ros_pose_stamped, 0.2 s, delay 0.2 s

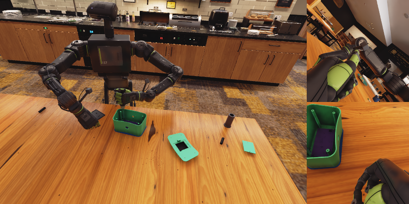R 537 -72 97, -53 1 -85, 62 68 -38, 0, tips 18 40 106, 19 50 107, 6 43 70, -10 41 62, -21 39 56. L 413 34 227, -44 -89 8, -89 43 -15, 0, tips 54 -100 78, 22 -41 76, 5 -36 73, -11 -33 72, -28 -43 77. Base. Camera 1233 146 748, -80 13 -59, 12 99 5
right_pose: {position: {x: 0.5367, y: -0.0725, z: 0.0975}, orientation: {x: -0.385, y: -0.881, z: 0.105, w: 0.253}}
right_gripper: {position: 0.0000}
right_thumb: {thumb_x: 0.0177, thumb_y: 0.0395, thumb_z: 0.1061}
right_index: {index_x: 0.0194, index_y: 0.0501, index_z: 0.1074}
right_middle: {middle_x: 0.0064, middle_y: 0.0430, middle_z: 0.0698}
right_ring: {ring_x: -0.0095, ring_y: 0.0414, ring_z: 0.0618}
right_little: {little_x: -0.0210, little_y: 0.0394, little_z: 0.0564}
left_pose: {position: {x: 0.4133, y: 0.0336, z: 0.2270}, orientation: {x: 0.313, y: -0.601, z: 0.435, w: 0.593}}
left_gripper: {position: 0.0000}
left_thumb: {thumb_x: 0.0544, thumb_y: -0.0997, thumb_z: 0.0779}
left_index: {index_x: 0.0215, index_y: -0.0412, index_z: 0.0758}
left_middle: {middle_x: 0.0054, middle_y: -0.0360, middle_z: 0.0731}
left_ring: {ring_x: -0.0107, ring_y: -0.0334, ring_z: 0.0716}
left_little: {little_x: -0.0284, little_y: -0.0434, little_z: 0.0771}
base: {forward: 0.0000, left: 0.0000, turn_left: 0.000}

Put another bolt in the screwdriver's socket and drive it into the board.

right_pose: {position: {x: 0.5375, y: -0.0729, z: 0.0936}, orientation: {x: -0.384, y: -0.884, z: 0.117, w: 0.240}}
right_thumb: {thumb_x: 0.0177, thumb_y: 0.0404, thumb_z: 0.1059}
right_index: {index_x: 0.0194, index_y: 0.0491, index_z: 0.1070}
right_middle: {middle_x: 0.0063, middle_y: 0.0434, middle_z: 0.0695}
right_little: {little_x: -0.0207, little_y: 0.0394, little_z: 0.0565}
left_pose: {position: {x: 0.4132, y: 0.0328, z: 0.2277}, orientation: {x: 0.314, y: -0.603, z: 0.434, w: 0.591}}
left_thumb: {thumb_x: 0.0551, thumb_y: -0.0998, thumb_z: 0.0778}
left_index: {index_x: 0.0215, index_y: -0.0421, index_z: 0.0727}
left_middle: {middle_x: 0.0054, middle_y: -0.0377, middle_z: 0.0690}
left_ring: {ring_x: -0.0108, ring_y: -0.0344, ring_z: 0.0686}
left_little: {little_x: -0.0284, little_y: -0.0433, little_z: 0.0753}
base: {forward: -0.0001, left: -0.0001, turn_left: 0.000}
